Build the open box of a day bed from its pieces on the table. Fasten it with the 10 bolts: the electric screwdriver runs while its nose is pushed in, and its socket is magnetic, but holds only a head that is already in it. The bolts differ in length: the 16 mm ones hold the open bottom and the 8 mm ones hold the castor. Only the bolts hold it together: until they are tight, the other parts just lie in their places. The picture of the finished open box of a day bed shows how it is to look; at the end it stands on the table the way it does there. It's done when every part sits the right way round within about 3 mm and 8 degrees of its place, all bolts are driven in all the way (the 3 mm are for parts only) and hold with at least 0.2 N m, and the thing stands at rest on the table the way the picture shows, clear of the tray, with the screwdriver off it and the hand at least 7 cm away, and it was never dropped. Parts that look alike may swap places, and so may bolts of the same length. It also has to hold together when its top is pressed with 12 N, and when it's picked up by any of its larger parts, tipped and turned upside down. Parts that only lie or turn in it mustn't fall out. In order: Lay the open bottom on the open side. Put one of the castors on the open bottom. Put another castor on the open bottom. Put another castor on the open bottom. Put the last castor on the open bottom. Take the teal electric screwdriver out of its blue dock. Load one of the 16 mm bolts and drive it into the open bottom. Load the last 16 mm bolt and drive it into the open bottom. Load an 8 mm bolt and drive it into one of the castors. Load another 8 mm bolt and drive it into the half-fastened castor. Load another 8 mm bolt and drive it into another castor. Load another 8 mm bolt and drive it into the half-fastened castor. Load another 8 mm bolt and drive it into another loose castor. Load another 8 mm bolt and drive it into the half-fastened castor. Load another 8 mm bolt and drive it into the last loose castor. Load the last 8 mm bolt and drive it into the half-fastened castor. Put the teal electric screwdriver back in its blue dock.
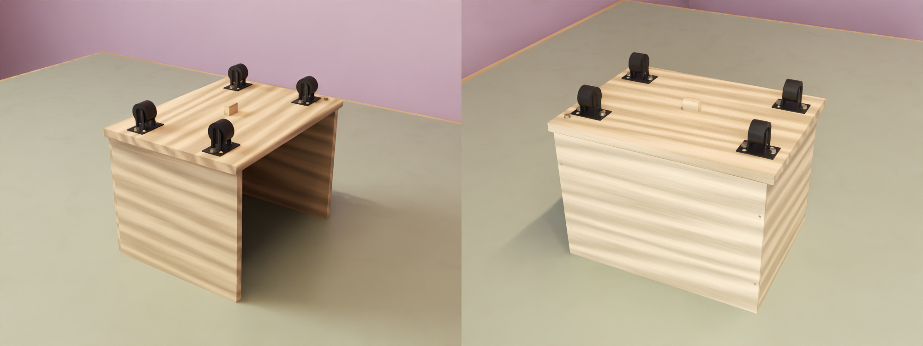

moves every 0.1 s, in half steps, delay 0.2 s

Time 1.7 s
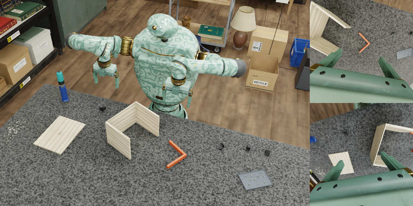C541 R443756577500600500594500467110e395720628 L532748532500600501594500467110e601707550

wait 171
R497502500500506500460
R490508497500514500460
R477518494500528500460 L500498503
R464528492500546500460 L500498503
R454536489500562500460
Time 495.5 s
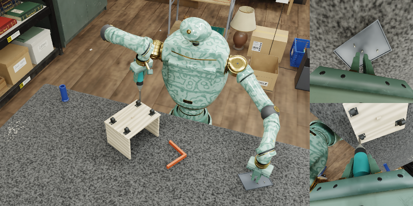C541 R486747578484597517424499435037e445704621 L633828478500600500583500445011e658776546

hold
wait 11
R500500503 L503500502
R500502503 L504500505
L504500508500498500500
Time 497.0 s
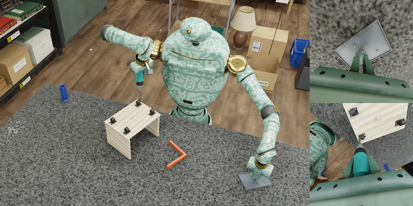C541 R486747578484597517424499435037e445704621 L633828478500600500583500445011e658776546

R500500500 L505500511
R500500500 L506502509500498500500
R500500500 L506504509
R503500502 L504506508
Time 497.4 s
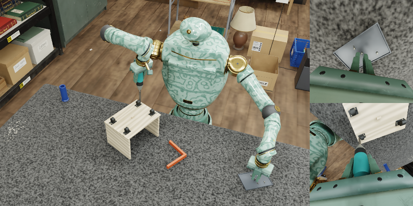C541 R486748578484597517424499435037e445704621 L634829480500600500584499446011e660776548

L504506505
R504498505 L502506501
R499498504 L502504501500498500496
R495498504
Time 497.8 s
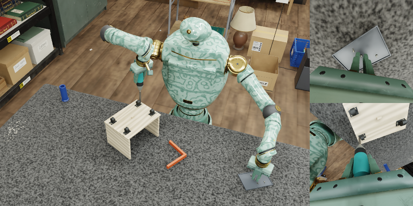C541 R486749578484597517424499435037e445704621 L634830481500600500584499446011e661777548

R493498500 L500498503500500500500
R498498496 L502498504
R504500495 L504498508
R508500499 L506500512
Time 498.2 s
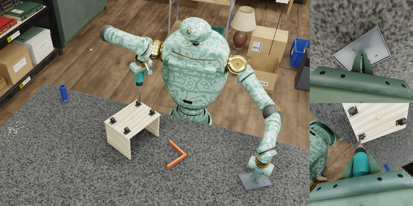C541 R485749578485597517424500435037e445705621 L635830481500600500584499446007e661777549

L508500513
R502498504 L507498510
R498498503 L505498506500500500503
hold
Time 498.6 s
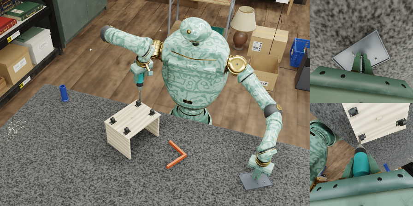C541 R486749578484597517424499435037e445704621 L636830483500600500584499446007e664777550

hold
L500494500
L500492500
L500490497
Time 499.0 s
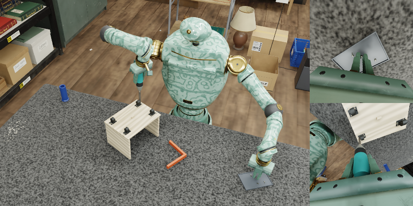C541 R485749578484597517424499435037e445705621 L636830484500600500584499446009e664777550

L496490495
L493492490
L493496490
L493498493
